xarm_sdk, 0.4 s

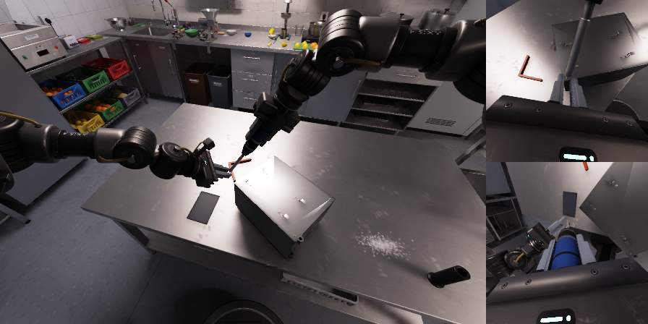R 541 -40 1180, 1 50 -87, 0 -87 -50, 37. L 535 54 1036, 36 -65 -67, -93 -33 -19, 12. Base. Camera 131 0 1521, 68 0 -73, -1 -100 0
right.set_servo_cartesian([540.9, -39.6, 1179.9, -150.3, -0.2, -0.2])
right.set_gripper_position(284)
left.set_servo_cartesian([535.2, 54.4, 1036.0, -164.5, -46.0, -81.9])
left.set_gripper_position(95)
base.move(0.0, 0.0, 0.0)

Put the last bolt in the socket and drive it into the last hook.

right.set_servo_cartesian([543.3, -41.7, 1191.1, -153.3, -0.2, -0.2])
right.set_gripper_position(3)
left.set_servo_cartesian([532.2, 89.8, 1021.7, -164.5, -46.0, -81.9])
